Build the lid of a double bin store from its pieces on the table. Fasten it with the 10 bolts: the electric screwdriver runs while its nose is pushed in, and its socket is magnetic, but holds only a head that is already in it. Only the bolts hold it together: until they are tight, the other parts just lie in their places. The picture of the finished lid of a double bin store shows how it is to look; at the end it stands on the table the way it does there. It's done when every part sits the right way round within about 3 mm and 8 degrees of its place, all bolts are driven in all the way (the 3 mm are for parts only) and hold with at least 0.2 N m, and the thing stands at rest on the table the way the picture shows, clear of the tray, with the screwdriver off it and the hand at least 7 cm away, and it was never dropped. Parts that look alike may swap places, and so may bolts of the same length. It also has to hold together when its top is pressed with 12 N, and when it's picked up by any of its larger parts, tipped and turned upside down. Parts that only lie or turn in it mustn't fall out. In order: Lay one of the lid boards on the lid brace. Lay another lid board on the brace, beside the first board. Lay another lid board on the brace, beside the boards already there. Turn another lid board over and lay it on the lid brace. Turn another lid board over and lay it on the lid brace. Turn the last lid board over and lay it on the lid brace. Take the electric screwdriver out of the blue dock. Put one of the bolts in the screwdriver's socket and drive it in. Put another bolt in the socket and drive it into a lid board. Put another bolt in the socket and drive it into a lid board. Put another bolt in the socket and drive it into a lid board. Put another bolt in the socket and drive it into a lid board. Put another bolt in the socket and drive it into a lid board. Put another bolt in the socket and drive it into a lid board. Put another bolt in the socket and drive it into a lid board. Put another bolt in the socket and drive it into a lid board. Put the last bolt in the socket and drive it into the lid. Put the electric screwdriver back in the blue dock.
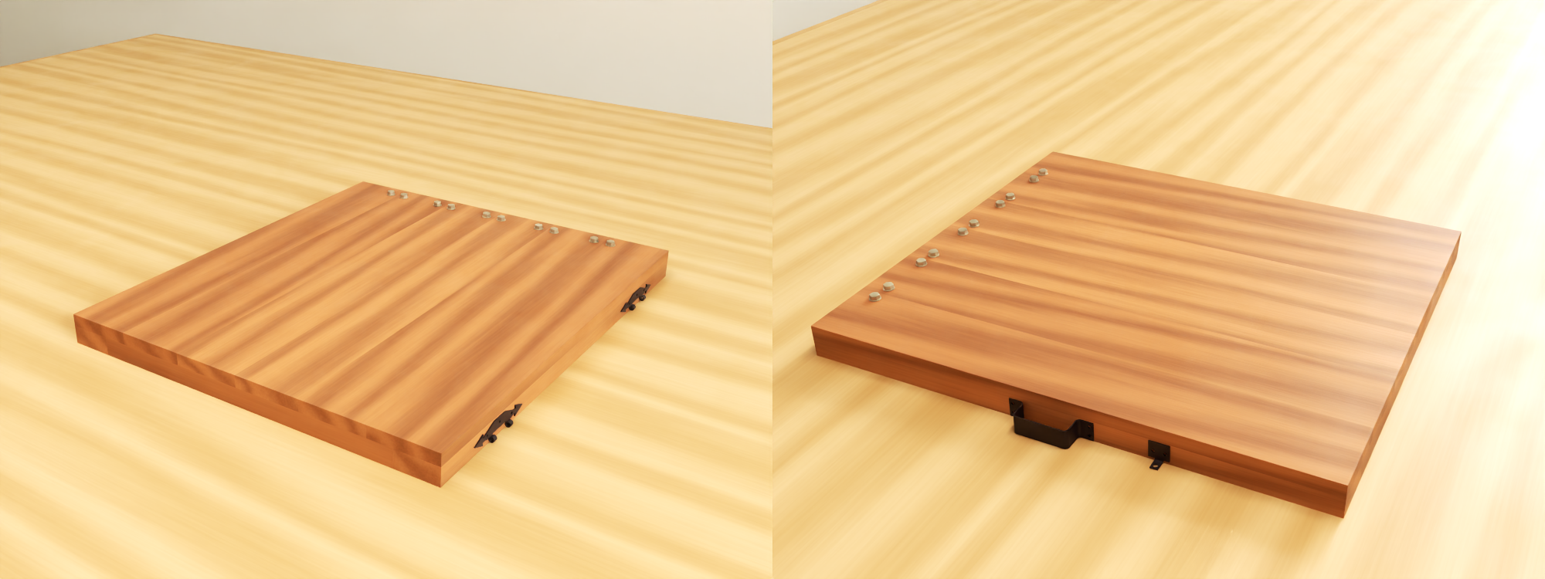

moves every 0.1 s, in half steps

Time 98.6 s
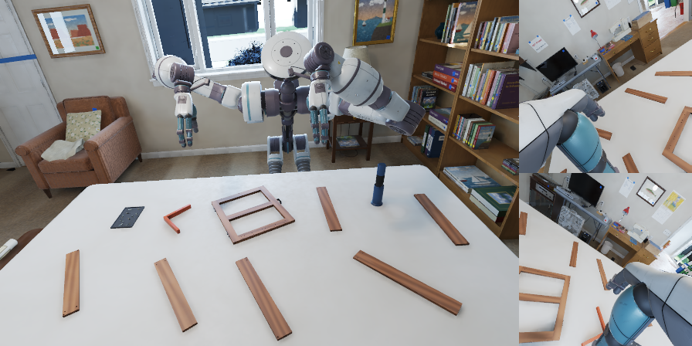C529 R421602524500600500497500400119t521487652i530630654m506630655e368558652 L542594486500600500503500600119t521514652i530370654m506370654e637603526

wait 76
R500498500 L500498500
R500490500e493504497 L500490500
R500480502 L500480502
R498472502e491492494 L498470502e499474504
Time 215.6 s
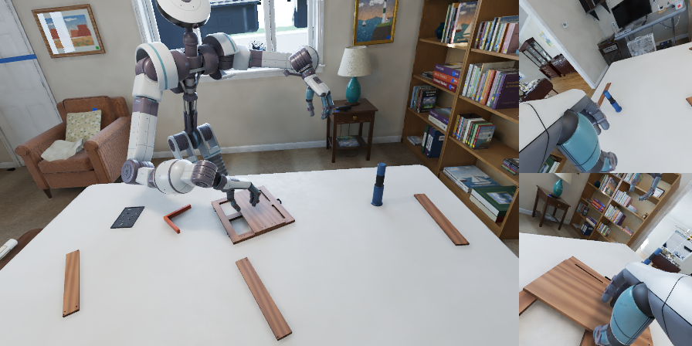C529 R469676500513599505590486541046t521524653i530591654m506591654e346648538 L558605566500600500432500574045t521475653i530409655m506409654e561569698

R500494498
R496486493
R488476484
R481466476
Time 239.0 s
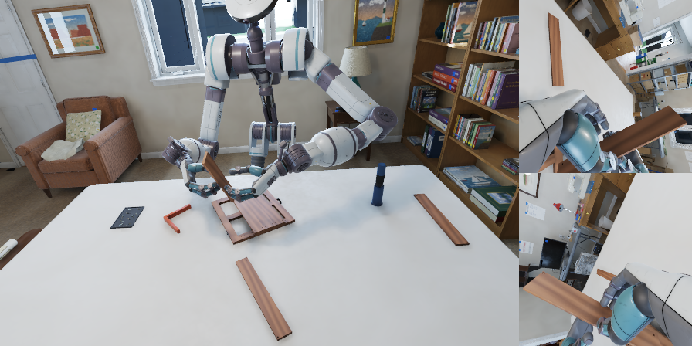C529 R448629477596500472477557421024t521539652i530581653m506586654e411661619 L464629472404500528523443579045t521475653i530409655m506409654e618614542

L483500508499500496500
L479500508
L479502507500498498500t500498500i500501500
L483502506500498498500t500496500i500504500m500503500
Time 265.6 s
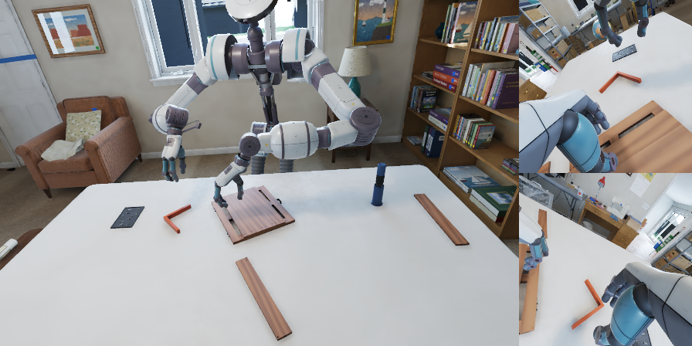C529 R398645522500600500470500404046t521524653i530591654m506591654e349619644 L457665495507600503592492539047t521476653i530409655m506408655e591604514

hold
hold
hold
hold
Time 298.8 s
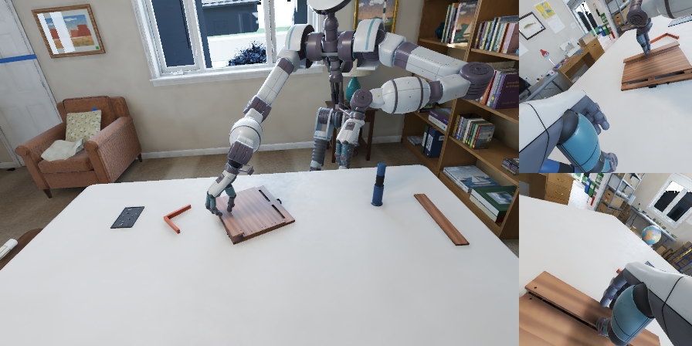C529 R448675489503600501408503462024t522538652i530580653m506586654e488609614 L579645527500600502553499584046t521476653i529409655m506409654e709578547

R500514498 L498502488
hold
hold
hold
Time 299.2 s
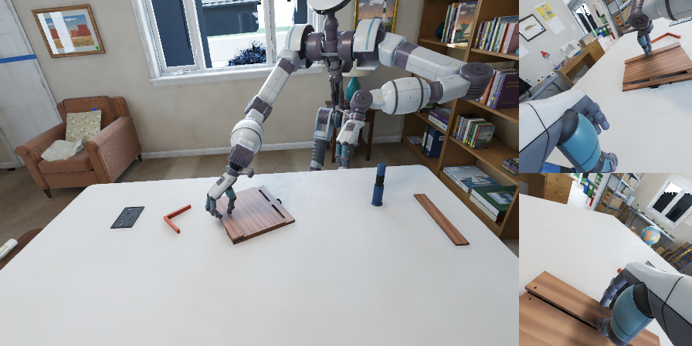C529 R448676489503600500407503462024t522538652i530580653m506585654e489609613 L579645525500600501554499584046t521476653i529409655m506409654e709579547

hold
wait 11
R499500504
R497500507
R497502505500500502500
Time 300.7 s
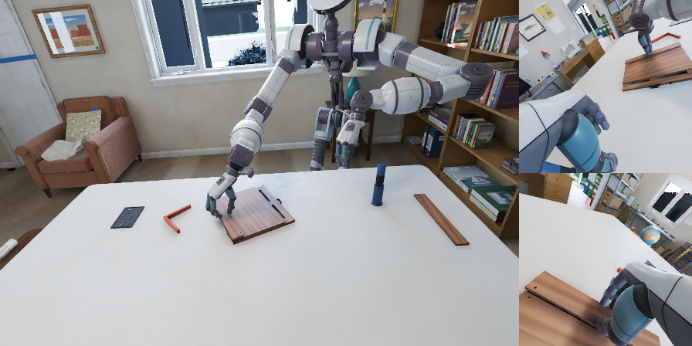C529 R448677490503600500407503462024t521538652i530580653m506585654e489610614 L579645525500600501554499584046t521476653i529409655m506409654e709579547

hold
R500504500
R502508500
R502510500
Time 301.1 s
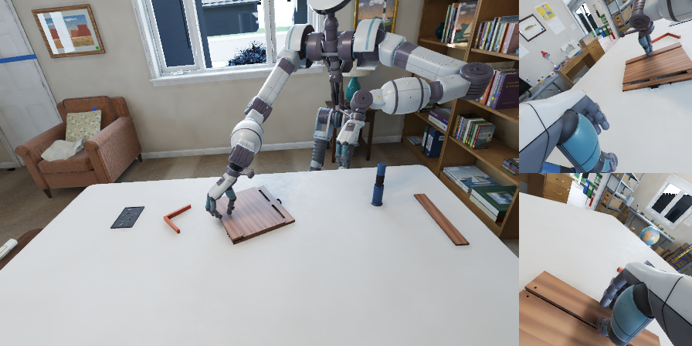C529 R448678490502600501407502462024t521538652i530580653m506585654e489610614 L579645525500600501554499584046t521476653i529409655m506409654e709579547

R500508500t503523492
Rt502515495i500491497m500494498
Rt501500500i500501500m500499500
R500500500t500491501i500506501m500502500
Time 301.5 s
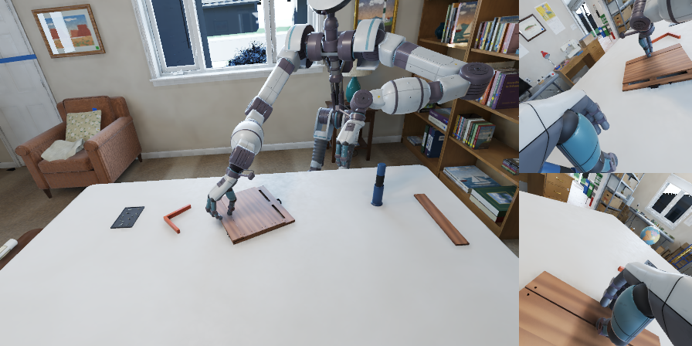C529 R448679490502600501407502462024t522538652i530581653m506585654e489610614 L579645525500600501554499584046t521476653i529409655m506409654e709579547

Rt499490502i500507502m500502501
Rt499491502i500506501
hold
Rt500495500i500504500m500504500
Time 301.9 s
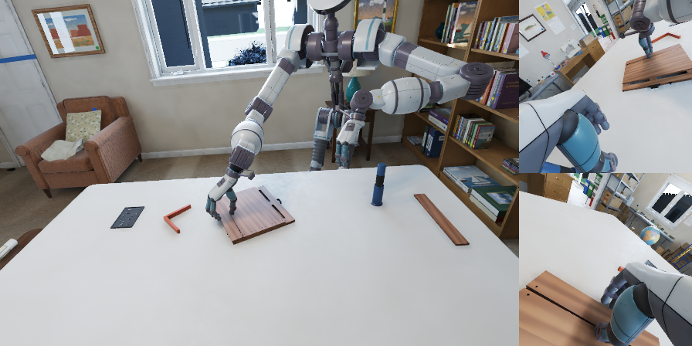C529 R448679490502600501407502462039t521528654i530588655m506588655e489610614 L579645525500600501554499584046t521476653i529409655m506409654e709579547

Rt500495500
Rt501495500
Rt501496500
hold
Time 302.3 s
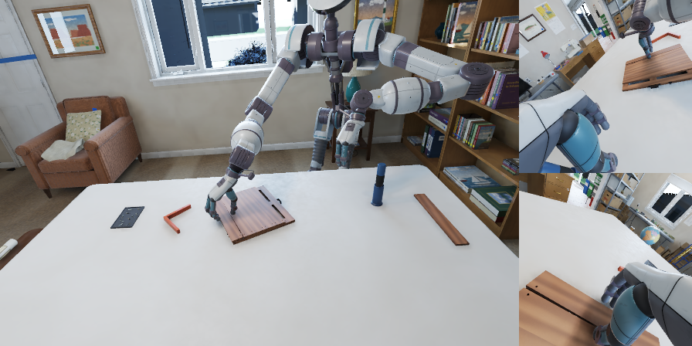C529 R448679490502600501407502462047t522523653i530591655m506591655e489610614 L579645525500600501554499584046t521476653i529409655m506409654e709579547

R500500500500498498500
R498500498503494493500t500501500
R497500497504492491500t500502500
R500498498503496493500
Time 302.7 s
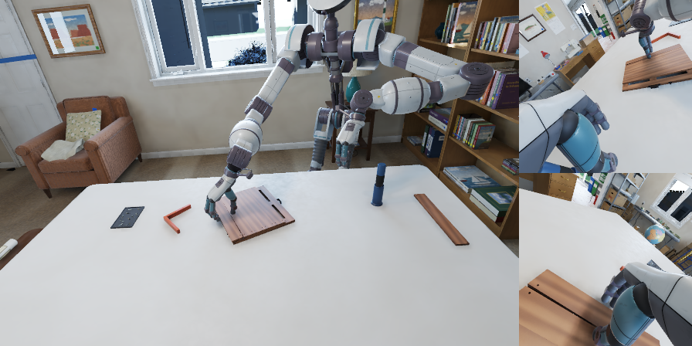C529 R447679490506600502409506459047t522523653i530591655m506591655e489609613 L579645525500600500554499584046t521476653i529409655m506409654e709579547

R505500503
R507500503
R507500503
R507500503
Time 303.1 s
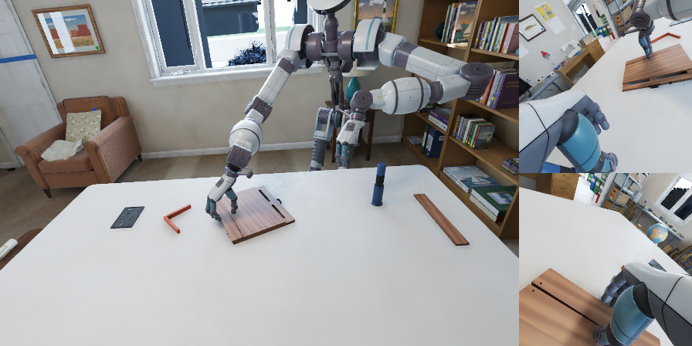C529 R449679490507600503409507459047t522524653i530591655m506591655e489609614 L579645525500600501554499584046t521476653i529409655m506409654e709579547

R505500503
R502500502
hold
R498498498
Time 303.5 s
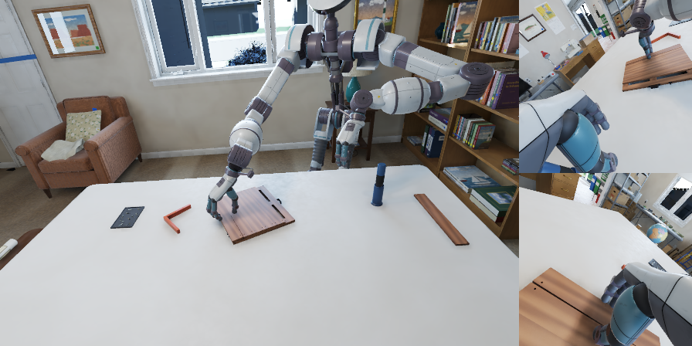C529 R449679491507600503409507459047t522524653i530591655m506592655e489610614 L579645525500600501554499584046t521476653i529409655m506409654e709579547

R495494497e491490498
R496486499
R496482501
R498486500
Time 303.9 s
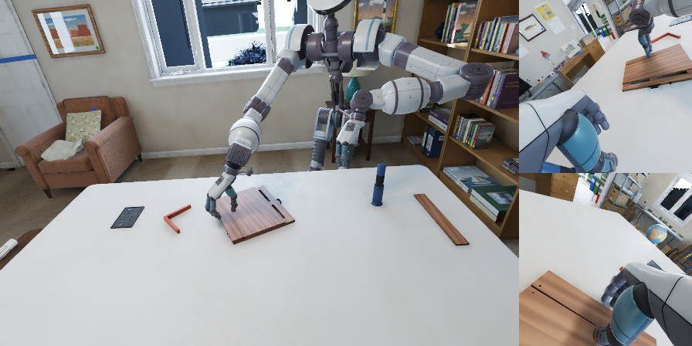C529 R449676490507600503409507459047t522524653i530591655m506592655e487609614 L579645525500600501554499584046t521476653i529409655m506409654e709579547

R500494500
hold
hold
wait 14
R500500498
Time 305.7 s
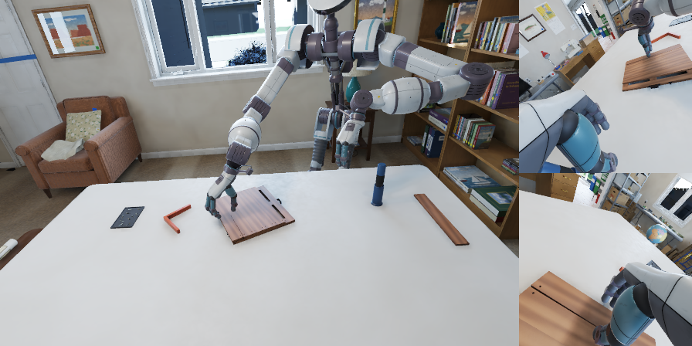C529 R449676490507600503409507459047t522524653i530591655m506592655e487609614 L579645525500600501554499584046t521476653i529409655m506409654e709579547

R500502490
R500506480
R501510484
R501512494
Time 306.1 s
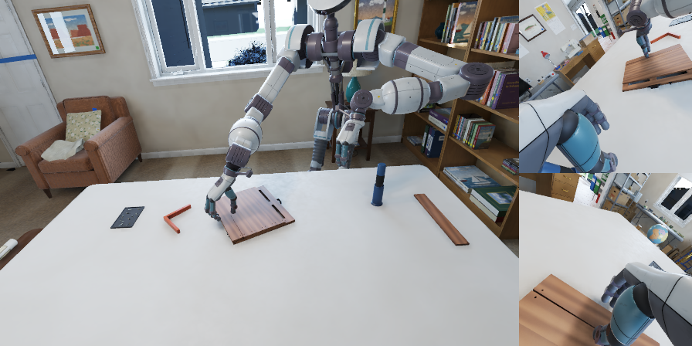C529 R449677487507600503409508459047t522524653i530591655m506592655e490606610 L579645525500600500554499584046t521476653i529409655m506409654e709579547

R498512500
R500508500
R502504502
R507502503
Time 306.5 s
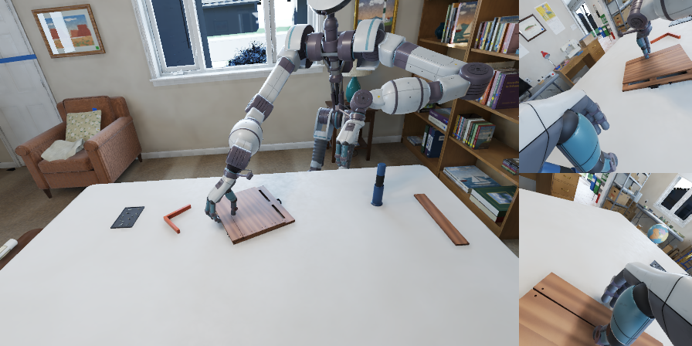C529 R449679488507600503409507459047t522524653i530591655m506592655e490606610 L579645526500600500554499584046t521476653i529409655m506409654e709579547

hold
R504500501
R505500503
R505502503
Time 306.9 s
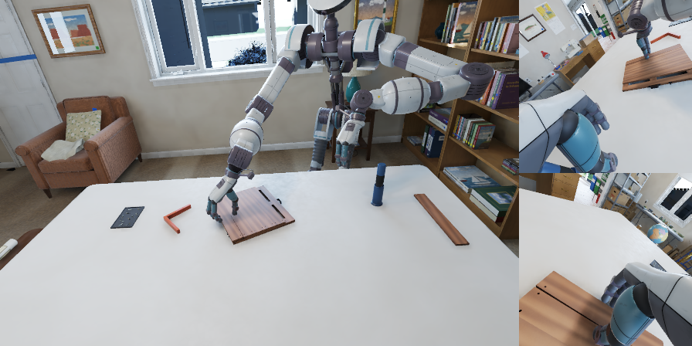C529 R450679488507600503409507459047t522524653i530591655m506592655e490608611 L579645525500600501554499584046t521476653i529409655m506409654e709579547

R502500502
hold
R498498498
R495494497
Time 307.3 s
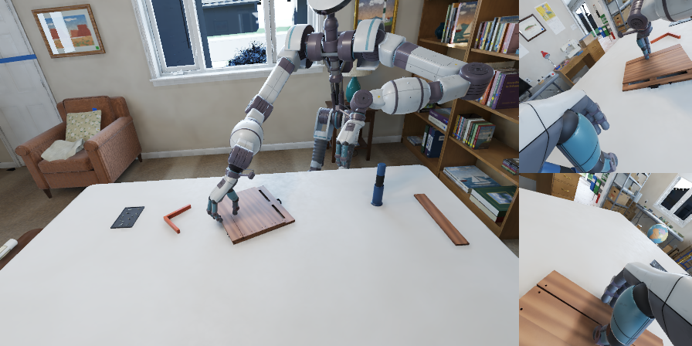C529 R450679488507600503409507459047t522524653i530591655m506592655e490608611 L579645525500600501554499584046t521476653i529409655m506409654e709579547

R495486497
R498480500
R500486502
hold
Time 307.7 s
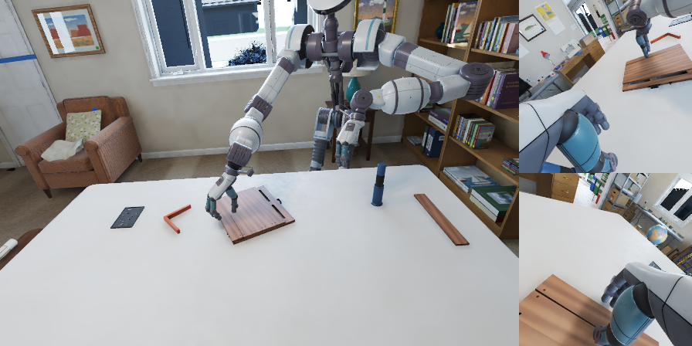C529 R449675488507600503409507459047t522524653i530591655m506592655e489607612 L579645525500600500554499584046t521476653i529409655m506409654e709579547

hold
hold
hold
hold
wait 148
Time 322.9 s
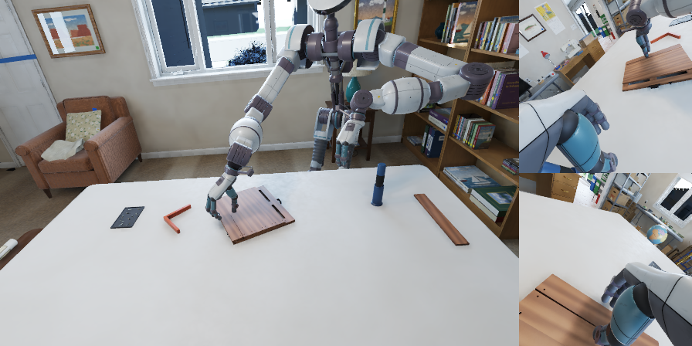C529 R450675488507600503409507459047t522524653i530591655m506592655e489607612 L579645525500600501554499584046t521476653i529409655m506409654e709579547

R502498491495498497500
R504498481486498493500
R506498472479500488500
R509498465474500485500
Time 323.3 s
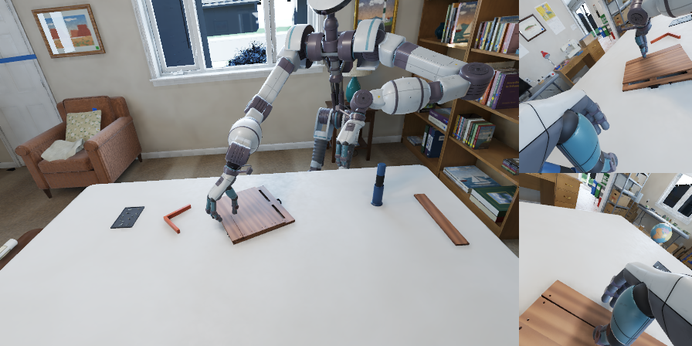C529 R451675484512599494410508458047t522524653i530591655m506592655e489608612 L579645525500600501554499584046t521476653i529409655m506409654e709579547

R510496461472500483500
R511496463470500484500
R511498465472500485500
R509502467473498487500
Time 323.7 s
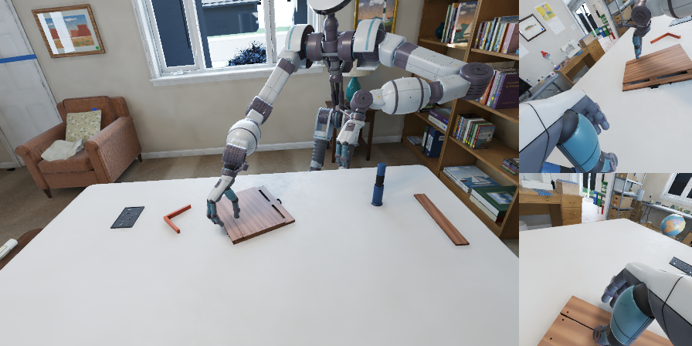C529 R454674475524594475411510455047t522524653i530591655m506592655e490610613 L579645525500600501554499584046t521476653i529409655m506409654e709579547

R507506474479500490500
R502514489491500494500
R502514498
R500516502
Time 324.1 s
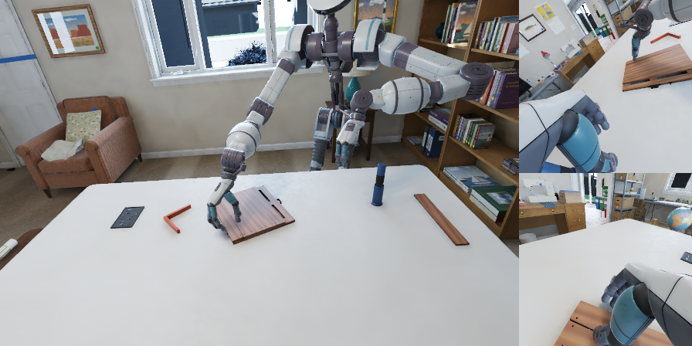C529 R455676471529590467412511454047t522524653i530591655m506592655e491611613 L579645525500600501554499584046t521476653i529409655m506409654e709579547

R502512500
R500508500
R502506500
R502504502
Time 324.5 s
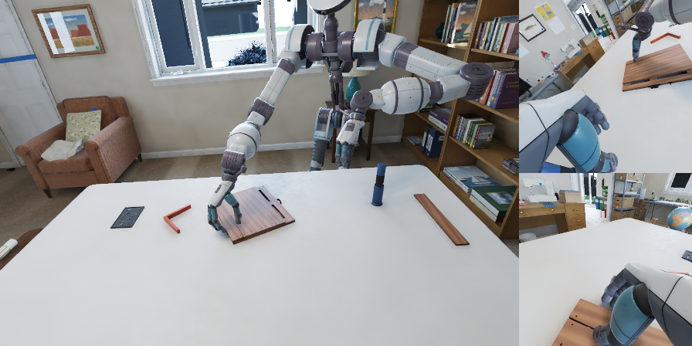C529 R455678471529590467412511454047t522524653i530591655m506592655e492612613 L579645525500600500554499584046t521476653i529409655m506409654e709579547

R504500501
R504500501
R505500503
R505500503
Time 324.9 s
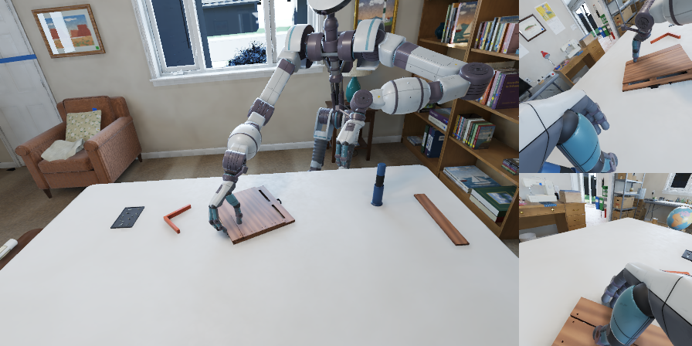C529 R456678472528590467412511454047t522524653i530591655m506592655e492613614 L579645525500600501554499584046t521476653i529409655m506409654e709579547

R504500501
R504500501
hold
hold
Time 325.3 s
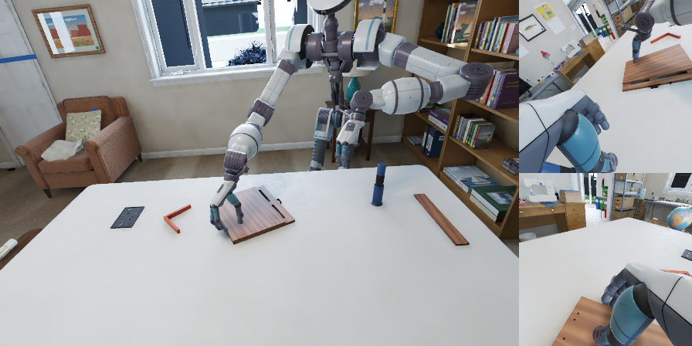C529 R457678472528590467412511454047t522524653i530591655m506592655e492614614 L579645525500600501554499584046t521476653i529409655m506409654e709579547

R500498500
R498494498
R498488498
R498482498
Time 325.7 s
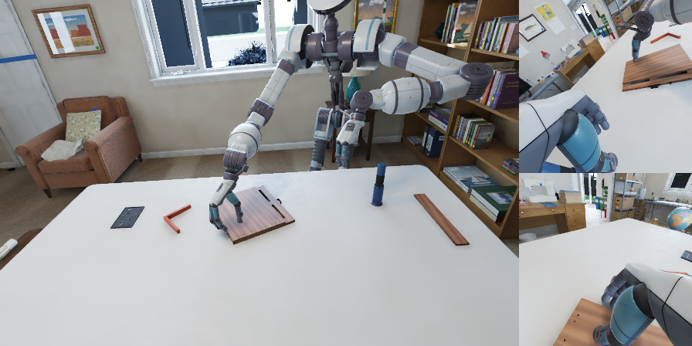C529 R456676472528590467412511454047t522524653i530591655m506592655e492613614 L579645525500600501554499584046t521476653i529409655m506409654e709579547

R497484507505500503500
R493490516512500508500
R487496527521502512500
R485498536528502515500e487482495
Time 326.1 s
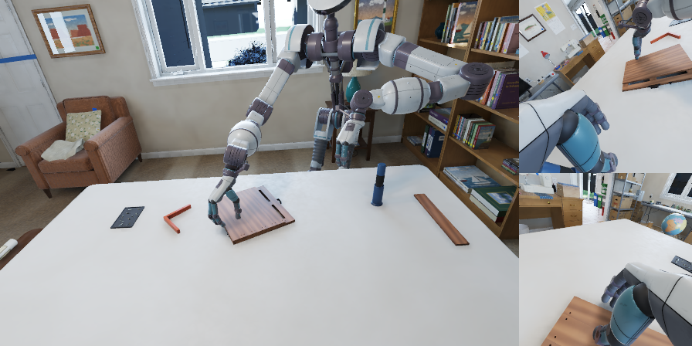C529 R454674476522595476411510456047t522524653i530591655m506592655e490612615 L579645525500600501554499584046t521476653i529409655m506409654e709579547

R484500542532500518500
R482500543535500519500
R487498535530500516500
R492498528525500513500
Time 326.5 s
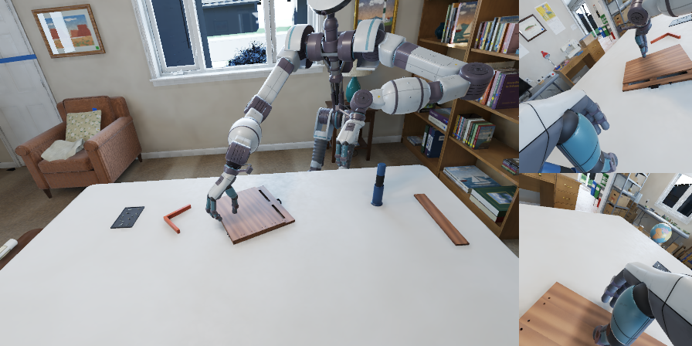C529 R450675486510600498410508458047t522524653i530591655m506592655e488608613 L579645525500600500554499584046t521476653i529409655m506409654e709579547

R494502520516500509500
hold
hold
R500500500502500500500
